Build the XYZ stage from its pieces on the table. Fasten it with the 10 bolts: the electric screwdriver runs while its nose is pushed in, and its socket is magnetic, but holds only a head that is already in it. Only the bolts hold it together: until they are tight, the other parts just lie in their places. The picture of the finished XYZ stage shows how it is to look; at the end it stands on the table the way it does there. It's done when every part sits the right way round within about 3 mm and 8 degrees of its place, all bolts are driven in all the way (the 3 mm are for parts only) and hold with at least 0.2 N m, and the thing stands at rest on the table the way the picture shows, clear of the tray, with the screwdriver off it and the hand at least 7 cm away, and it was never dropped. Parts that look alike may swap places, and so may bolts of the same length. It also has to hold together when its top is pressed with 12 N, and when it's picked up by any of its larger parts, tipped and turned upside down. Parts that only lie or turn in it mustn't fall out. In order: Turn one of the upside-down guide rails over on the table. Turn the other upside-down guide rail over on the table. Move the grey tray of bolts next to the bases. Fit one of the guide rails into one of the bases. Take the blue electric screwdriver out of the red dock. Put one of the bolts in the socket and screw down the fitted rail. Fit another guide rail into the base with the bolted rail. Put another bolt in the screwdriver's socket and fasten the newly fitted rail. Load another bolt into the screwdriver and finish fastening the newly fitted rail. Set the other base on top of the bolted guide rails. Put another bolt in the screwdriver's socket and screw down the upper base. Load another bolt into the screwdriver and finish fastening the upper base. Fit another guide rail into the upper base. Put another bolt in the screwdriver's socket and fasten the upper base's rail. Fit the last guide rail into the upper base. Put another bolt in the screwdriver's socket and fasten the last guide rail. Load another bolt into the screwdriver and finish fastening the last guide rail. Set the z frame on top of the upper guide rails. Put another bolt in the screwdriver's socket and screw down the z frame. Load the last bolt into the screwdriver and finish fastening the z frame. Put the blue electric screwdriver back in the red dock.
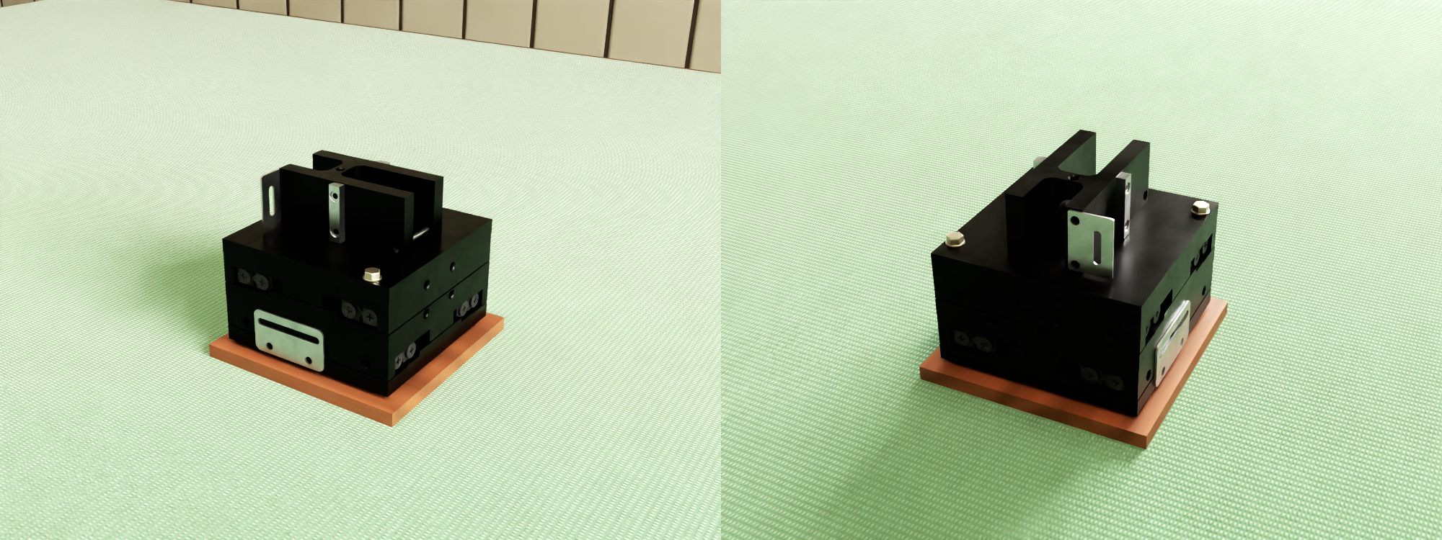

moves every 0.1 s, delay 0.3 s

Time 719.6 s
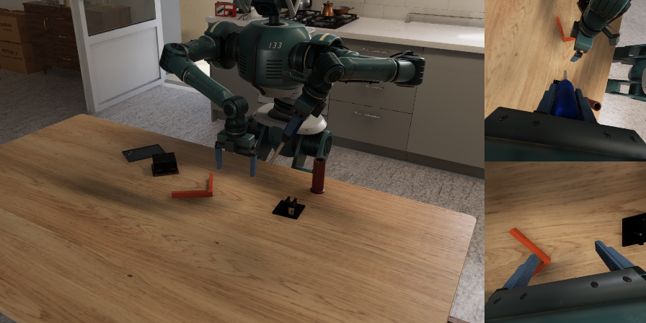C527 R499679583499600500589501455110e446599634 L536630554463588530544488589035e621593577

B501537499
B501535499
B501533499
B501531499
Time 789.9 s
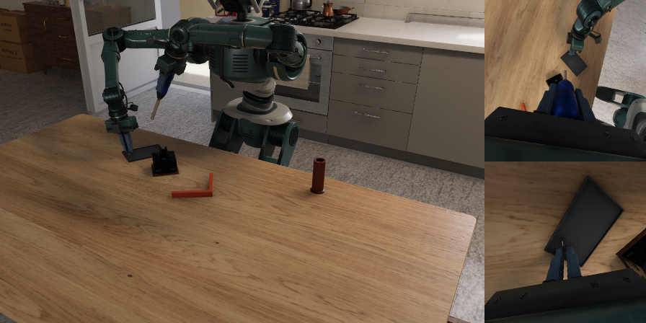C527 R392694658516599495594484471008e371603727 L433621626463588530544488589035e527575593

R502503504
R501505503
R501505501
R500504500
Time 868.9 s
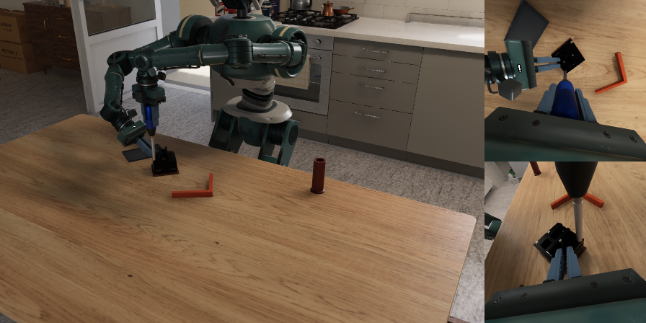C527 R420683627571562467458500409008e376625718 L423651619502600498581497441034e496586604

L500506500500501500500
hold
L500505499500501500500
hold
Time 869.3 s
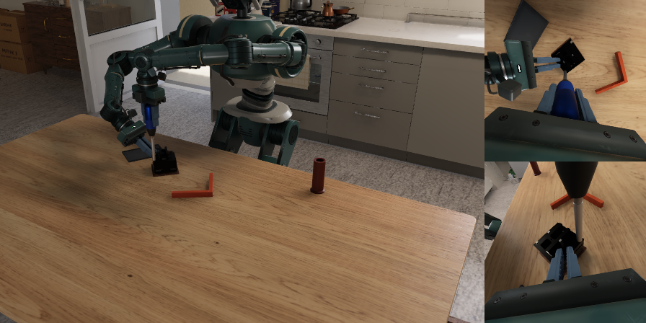C527 R420683627571562467458500409008e376625718 L423651619502600498580497440034e496587603

L500505500
L500506500500501500500
hold
hold
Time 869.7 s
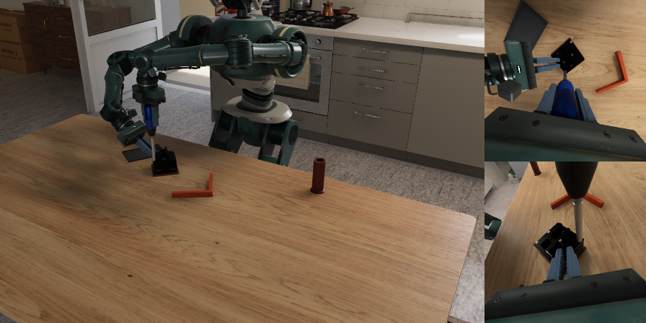C527 R420683627571562467458500409008e376625718 L423651619502600498580497440034e496587603

L500505500500501500500
hold
L500506500
L500506499500501500500
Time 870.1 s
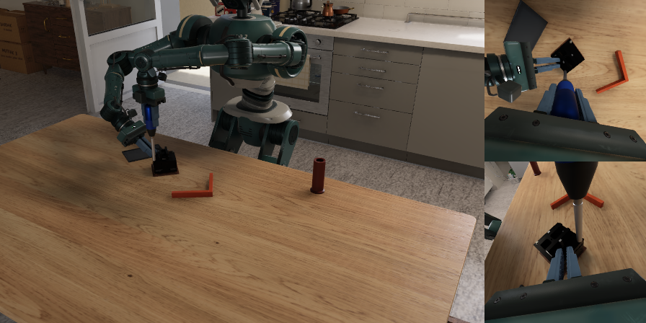C527 R420683627571562467458500409008e376625718 L423651619502600498579497439034e496587603

hold
hold
L500505500500501500500
hold
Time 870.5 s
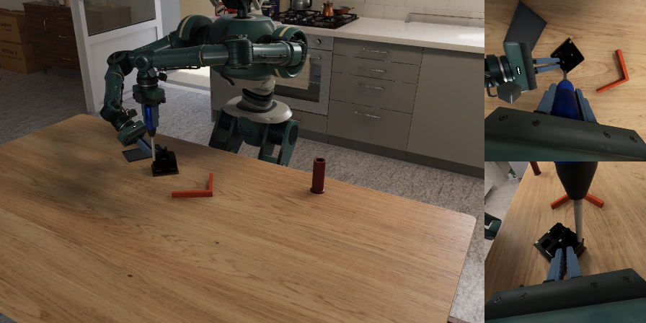C527 R420683627571562467458500409008e376625718 L423651619502600498578497438034e496587603

L500506500
L500506500500501499500
hold
L500505500500501500500
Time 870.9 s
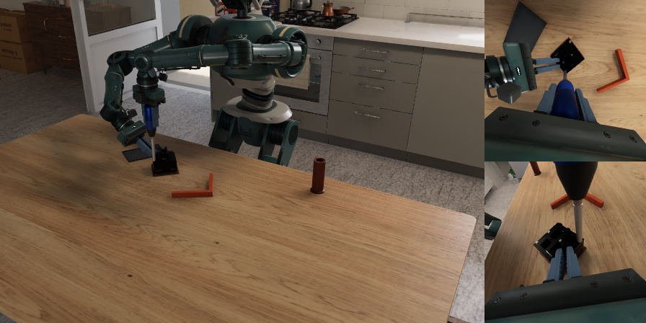C527 R420683627571562467458500409008e376625718 L423652619502600498578497437034e496587603

L500506499
L500506499500501500500
hold
hold
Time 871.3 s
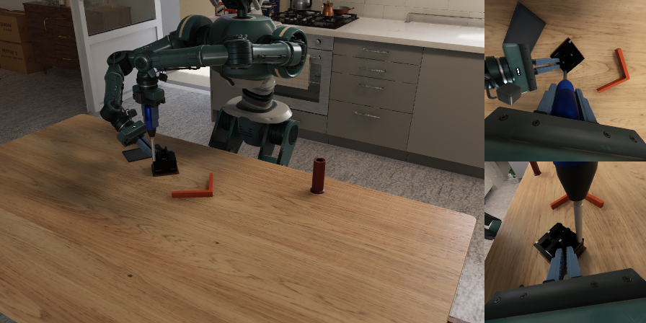C527 R420683627571562467458500409008e376625718 L423652619502600497577497436034e496587603

L500505500500501500500
L500506500
hold
L500506500500501500500
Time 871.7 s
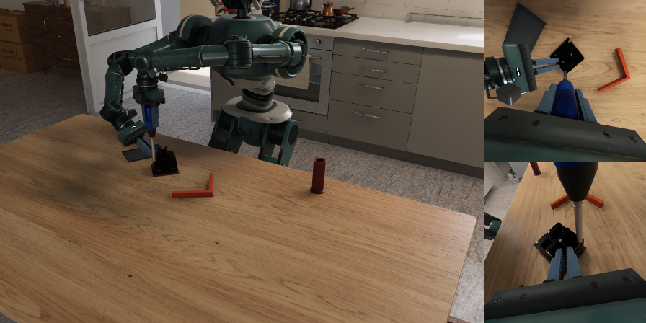C527 R420683627571562467458500409008e376625718 L423652619502600498576497435034e496587603

hold
hold
L500506499500501500500
hold
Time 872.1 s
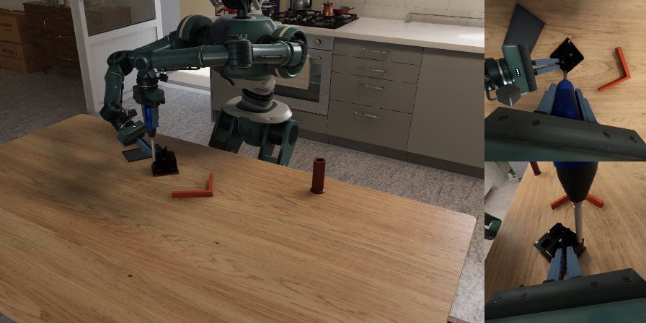C527 R420683627571562467458500409008e376625718 L423652619502600497576497435034e496587603

L500500500500500500500
hold
R500500500
hold
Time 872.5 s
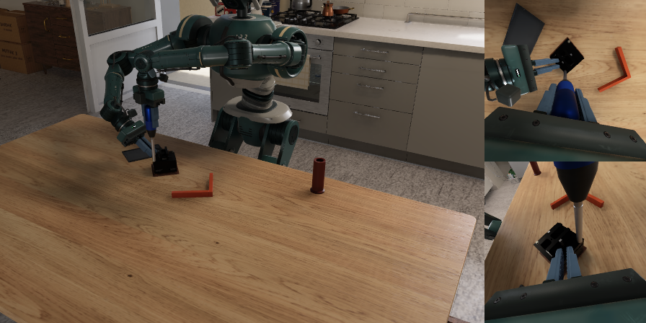C527 R420683627571562467458500409008e376625718 L423652619502600498576497435034e496587603

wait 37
R500501500 L500502500
R500502500
L500501500500498500500
R500503500 L500499499500496500500
L500494499500493500500
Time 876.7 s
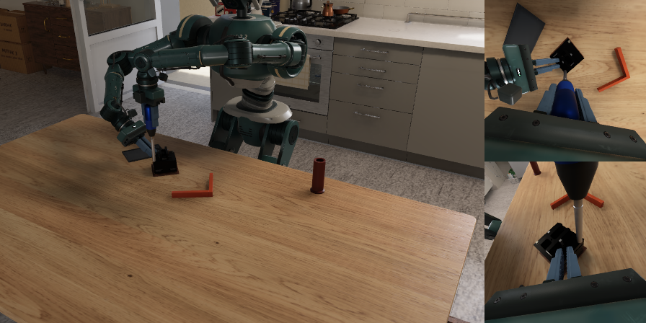C527 R420683627571562467458500409008e376625718 L423651619502600497576497435034e496587603

L500487500500492500500
L500477501500494500500
R500502501 L502472502
R500496501 L512473506500500500500
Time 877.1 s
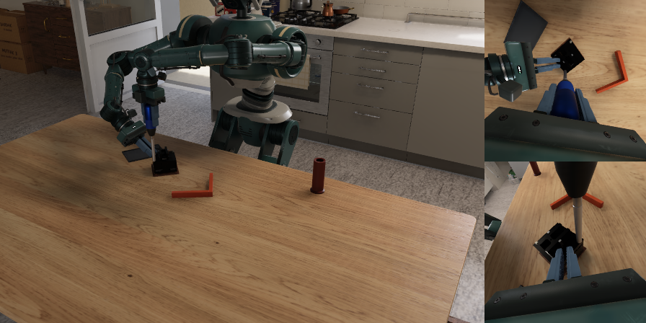C527 R420683626572562467458500409008e376625718 L423649619502600498581497442034e496586603

R500489501 L524477511500503500500
R500480504499498503500 L535484517500505500500
R499476509498495508500 L542488521500505500500
R495478521496490516500 L545491523500505499500
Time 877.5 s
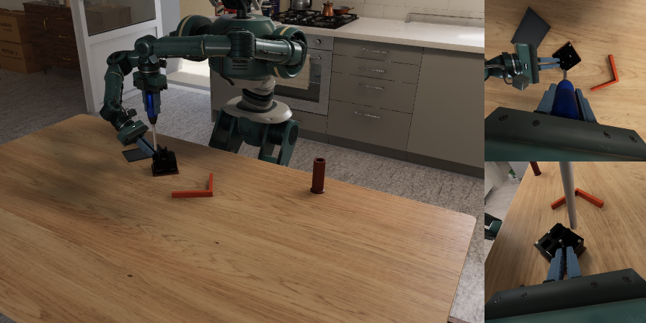C527 R420682627572562467458501409008e376625718 L426639621502600498582497443034e498581603

R492483533494483524500 L546492524500506499500e529488490
R490487541495478529500 L546492525501506499500
R489488545496474531500 L546492525501506499500
R487489547498472531500 L546492524500506499500e525490496
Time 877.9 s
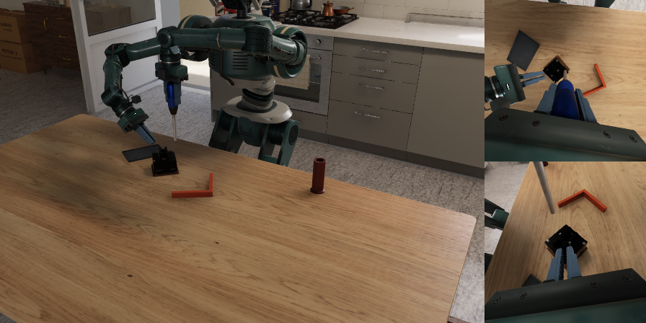C527 R419672635561575473473487405008e373615725 L446634631502600497577497436034e513575597

R486489548501470531500 L545492523500506499500
R486489547504470529500 L544493523500506499500
R487489544506470526500 L542494522500506500500
R489492535506476520500e500488506 L534495517500505500500e517492500
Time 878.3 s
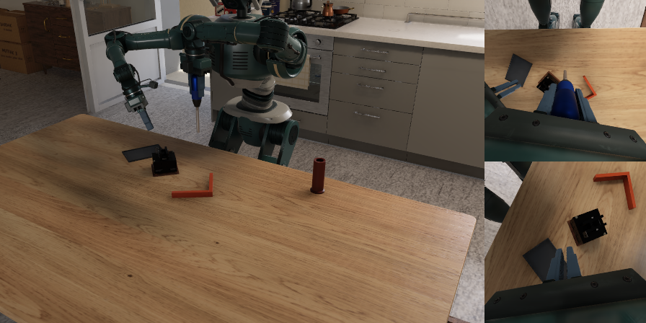C527 R414668654530595488519481404008e371606733 L465631641502600497571496430034e524571595

R493494524505484513500 L524495511
R496497513503491507500 L512497506501501499500
L504499503
hold
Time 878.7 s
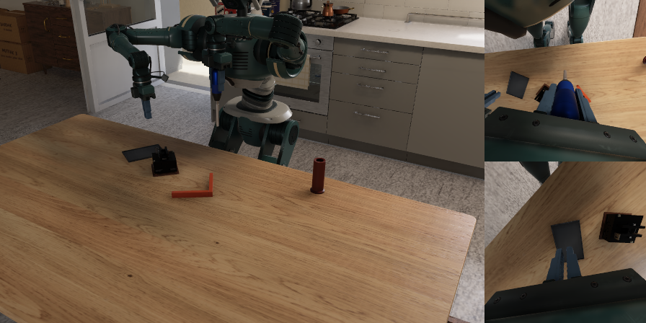C527 R410664668504600499552497415008e372602737 L479629648501600496566496425034e530569594

R500500500501500500500 L500499500
hold
hold
hold
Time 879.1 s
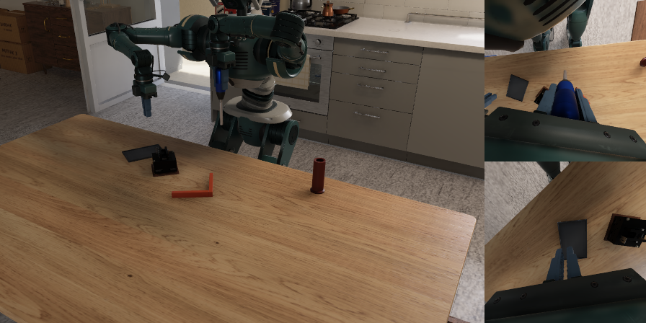C527 R409664671500600501557501418008e372601737 L481629649502600497566496425034e532568594

B500502500
B500505500
B500508500
B500511500
B500515500
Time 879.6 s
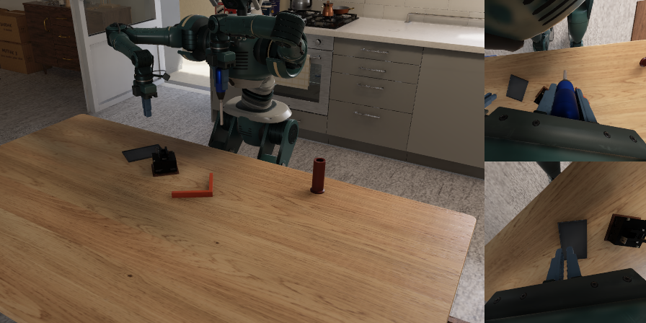C527 R410664670500600501557501418008e372601737 L481629648502600497566496425034e532568594

B500518500
B500521500
B501524500
B501527500
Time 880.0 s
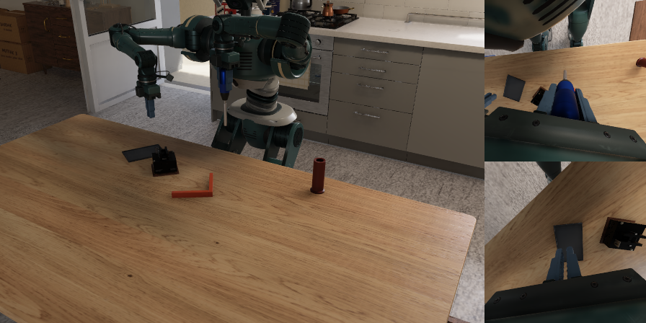C527 R414664668500600501557501418008e375601734 L485629646502600497566496425034e536568592

B501530500
B501532500
B502534500
B502536500
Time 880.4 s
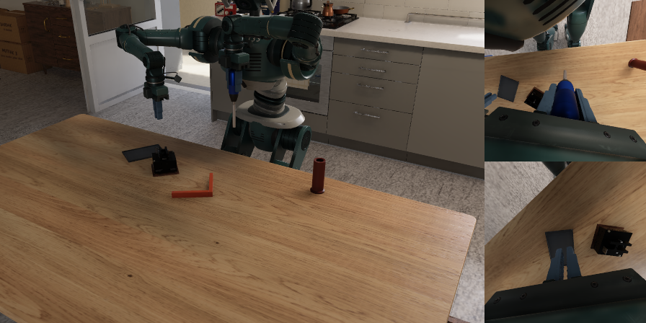C527 R422664663500600500557500418008e383601729 L494628641502600497566496425034e544568586

B502538499
B502540499
B503541499
B503542500
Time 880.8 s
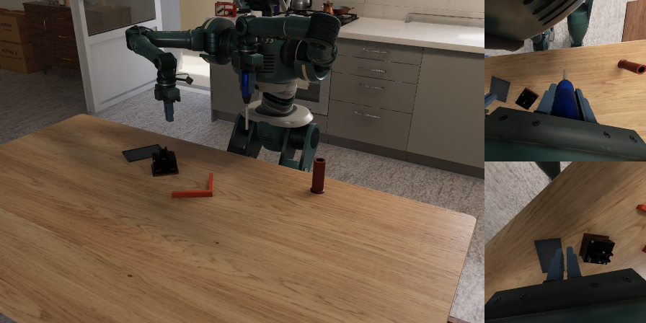C527 R434663656500600499557500418008e395601721 L505628635502600496566496425034e555568578

B503542500
L501505480502500500500 B504543500
L502505481 B506542499
B507541499
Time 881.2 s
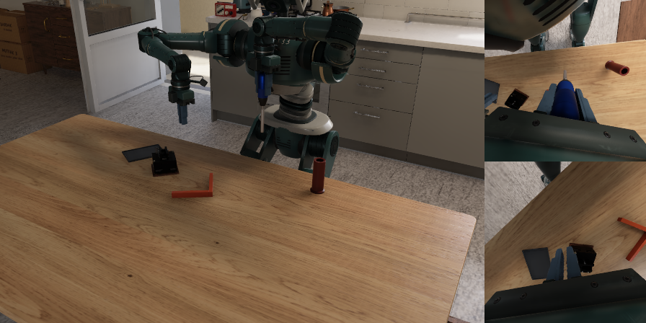C527 R450663647500600498557499418008e412601709 L521628626502600495566495425034e573568567

B508540500
B510539500
B511538500
B512536500
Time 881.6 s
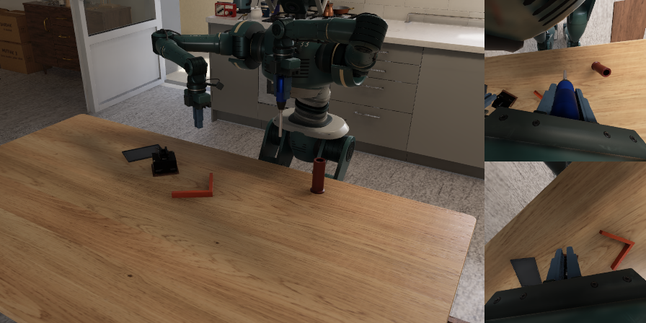C527 R464663638500600499557499418008e427601701 L536628617502600495566494425034e587568558

B513535500
B514533500
B515530500
B516527500
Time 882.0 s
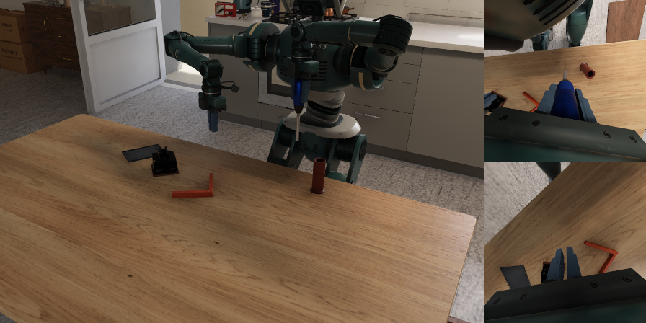C527 R476663631500600499557499418008e437601695 L547628610502600495566495425034e597568552

B517525500
B518523500
L502505481503500500500 B519520500
L501505481 B519516500
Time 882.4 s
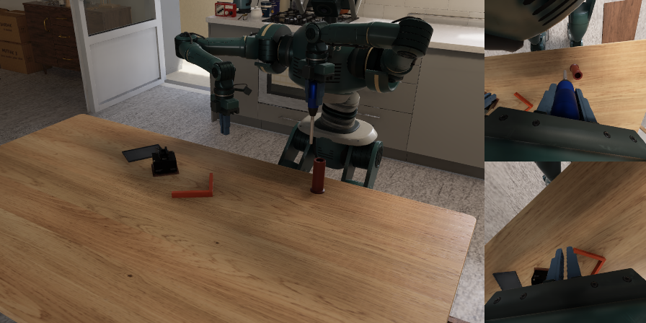C527 R487663625500600499557499418008e449601687 L558628604502600494566494425034e610568545

L500504482 B520513500
B520509500
B500498500
L501505481
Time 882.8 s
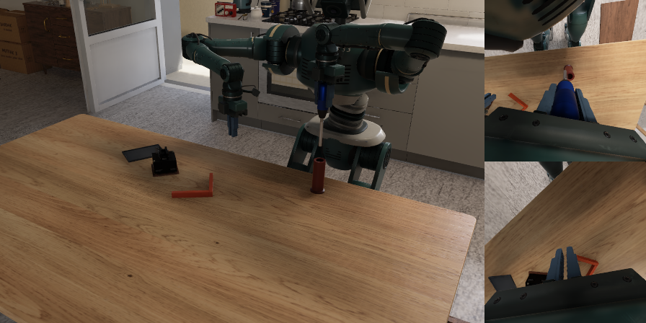C527 R492663621500600499557499418008e454601684 L564628600503600494566494425034e614568542

hold
hold
hold
hold
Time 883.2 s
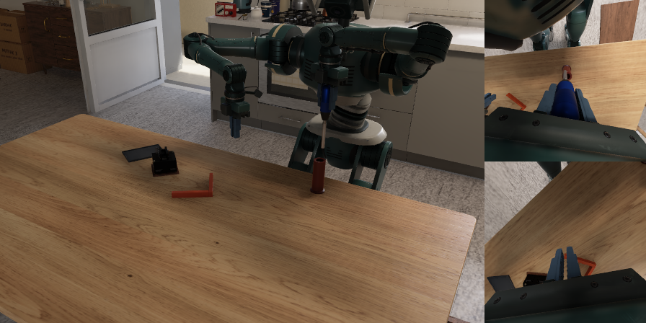C527 R494663620499600500557500418008e455600685 L565629598502600496566496425034e616568542

hold
hold
hold
hold
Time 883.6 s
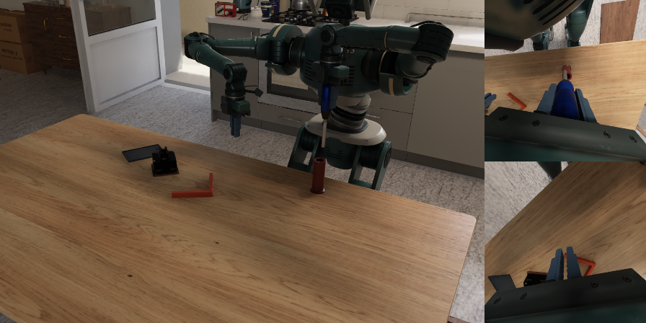C527 R494662620499600500557500418008e455601684 L566628598502600495566496425034e615568542

L493503489 B500500500
hold
R495505492
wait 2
R495505491
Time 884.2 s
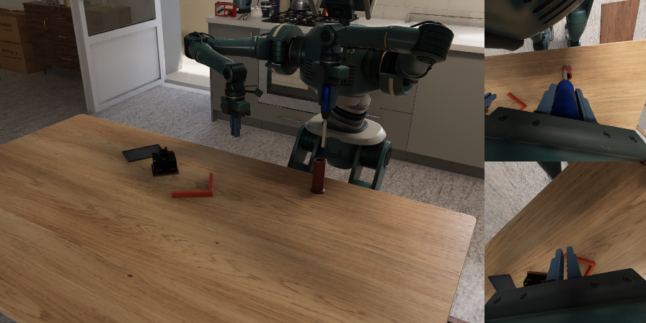C527 R494662620499600500557500418008e455601684 L566628598502600496566496425034e615568542

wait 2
B500499500
L495503490 B500496500
L495503490502500499500 B500493500
L492503491502500500500 B501491499
L489502493 B500500500
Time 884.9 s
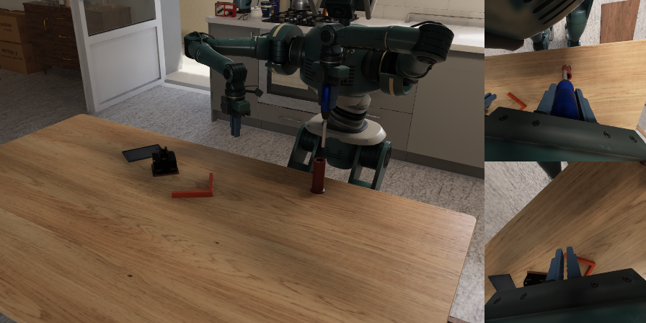C527 R494662619499600500557501418008e454600684 L566628598501600496566496425034e615568542

hold
R492505494
B500499500
hold
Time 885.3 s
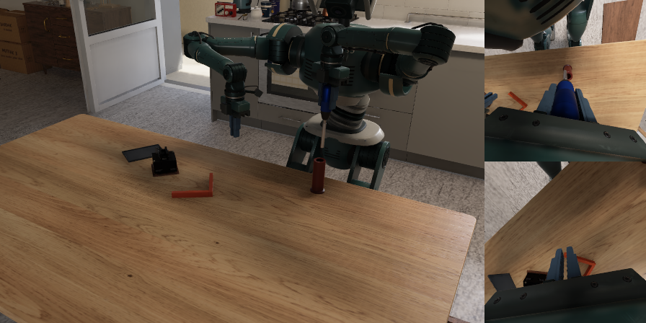C527 R493663619499600500557501418008e453601684 L565628598501600497566497425034e615568542

hold
hold
hold
hold
